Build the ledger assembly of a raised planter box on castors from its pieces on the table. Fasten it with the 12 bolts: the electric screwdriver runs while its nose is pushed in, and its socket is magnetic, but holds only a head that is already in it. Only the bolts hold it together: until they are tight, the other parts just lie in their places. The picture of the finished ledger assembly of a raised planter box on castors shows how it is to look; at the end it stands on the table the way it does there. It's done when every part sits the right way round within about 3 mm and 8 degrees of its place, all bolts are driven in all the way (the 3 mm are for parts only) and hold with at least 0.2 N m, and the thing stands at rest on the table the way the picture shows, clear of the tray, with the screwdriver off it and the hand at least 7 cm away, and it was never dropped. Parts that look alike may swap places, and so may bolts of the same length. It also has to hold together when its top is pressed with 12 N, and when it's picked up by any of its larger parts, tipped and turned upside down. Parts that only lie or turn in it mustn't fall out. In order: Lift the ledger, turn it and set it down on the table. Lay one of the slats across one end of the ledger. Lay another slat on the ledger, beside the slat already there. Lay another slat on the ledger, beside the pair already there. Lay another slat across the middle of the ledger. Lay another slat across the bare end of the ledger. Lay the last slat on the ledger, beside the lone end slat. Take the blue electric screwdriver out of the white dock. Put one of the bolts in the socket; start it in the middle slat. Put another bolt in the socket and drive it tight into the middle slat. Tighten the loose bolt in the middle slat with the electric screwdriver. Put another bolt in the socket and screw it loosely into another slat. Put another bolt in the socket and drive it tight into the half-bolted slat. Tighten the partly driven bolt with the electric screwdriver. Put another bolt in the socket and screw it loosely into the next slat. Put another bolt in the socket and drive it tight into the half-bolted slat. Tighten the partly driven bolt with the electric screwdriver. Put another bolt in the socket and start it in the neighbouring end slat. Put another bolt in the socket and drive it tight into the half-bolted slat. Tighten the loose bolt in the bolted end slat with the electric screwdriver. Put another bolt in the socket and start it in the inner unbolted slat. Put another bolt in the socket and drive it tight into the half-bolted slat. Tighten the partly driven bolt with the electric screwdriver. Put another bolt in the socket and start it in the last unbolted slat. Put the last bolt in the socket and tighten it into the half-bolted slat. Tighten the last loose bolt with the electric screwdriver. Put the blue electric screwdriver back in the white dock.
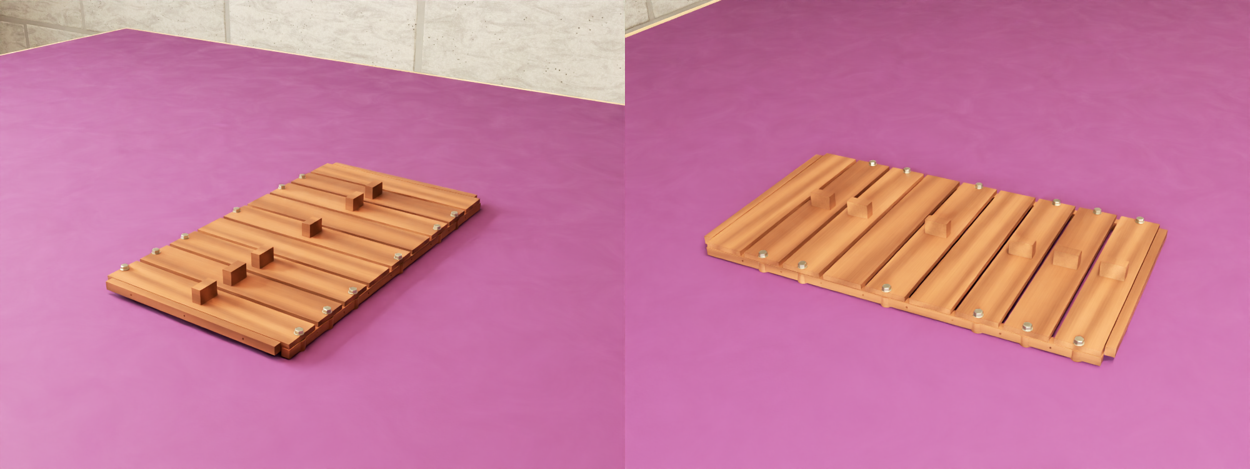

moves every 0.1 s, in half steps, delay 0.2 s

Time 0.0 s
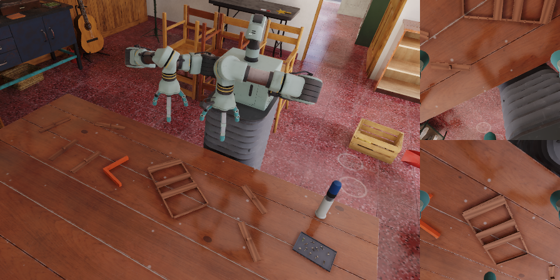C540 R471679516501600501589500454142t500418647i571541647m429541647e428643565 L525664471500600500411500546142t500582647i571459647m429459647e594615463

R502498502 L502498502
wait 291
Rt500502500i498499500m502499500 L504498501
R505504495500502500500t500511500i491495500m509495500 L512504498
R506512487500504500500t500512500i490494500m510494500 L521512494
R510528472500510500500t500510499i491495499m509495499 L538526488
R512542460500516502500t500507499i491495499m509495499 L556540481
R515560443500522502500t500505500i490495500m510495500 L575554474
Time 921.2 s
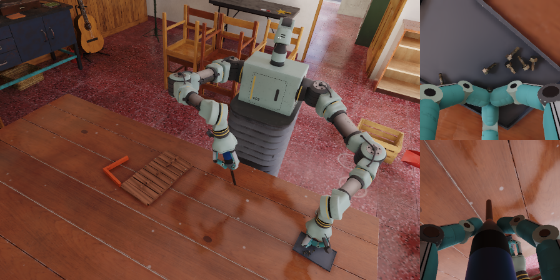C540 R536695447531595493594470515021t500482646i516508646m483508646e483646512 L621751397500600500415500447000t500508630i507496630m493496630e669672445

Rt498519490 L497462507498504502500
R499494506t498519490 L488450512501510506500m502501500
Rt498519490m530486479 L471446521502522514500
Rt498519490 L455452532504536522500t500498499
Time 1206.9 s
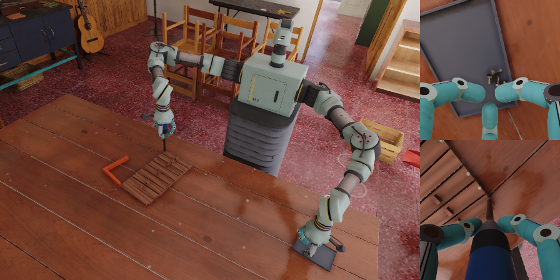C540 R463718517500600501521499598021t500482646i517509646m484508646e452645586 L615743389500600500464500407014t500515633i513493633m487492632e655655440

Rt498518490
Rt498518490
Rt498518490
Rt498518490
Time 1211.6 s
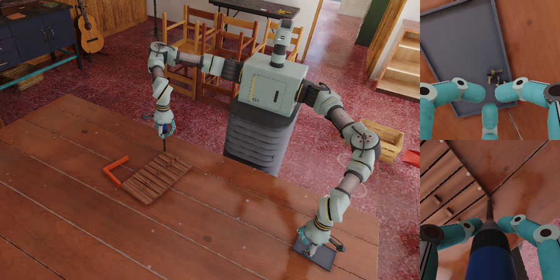C540 R463719517500600501521499598021t500482646i517509646m483508646e452645586 L615743389500600500464500407014t500515633i513493633m487492632e655655440

Rt498518490
R502504502t498518490
Rt498518490i472486480
Rt498518490
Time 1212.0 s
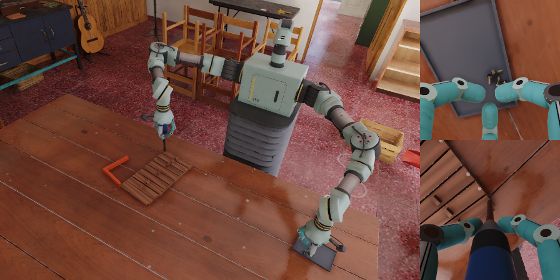C540 R463719517500600501521499598021t500482645i517509646m483508646e452645585 L615743389500600500464500407014t500515633i513493633m487492632e655655440

Rt498518491m529486480
Rt498518491
R501504504t498518491
Rt498518490
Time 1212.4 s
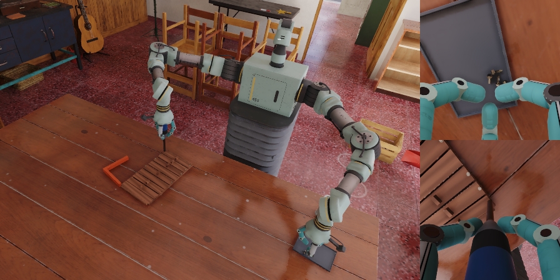C540 R463719517499600501521499598021t500482646i517509646m484508646e452645585 L615743389500600500464500407014t500515633i513493633m487492632e655656440

Rt498518490
Rt498518490m528486480
R500504502t498518490
Rt498518490
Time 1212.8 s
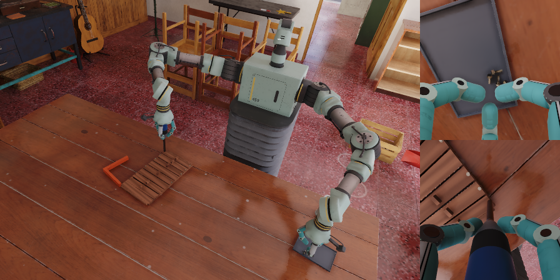C540 R463719517499600501521499598021t500482646i517509646m484508646e452645585 L615743389500600500464500407014t500515633i513493633m487492632e655656440

R502506502t498518490m529486480
Rt498518490
Rt498518490
Rt498518491
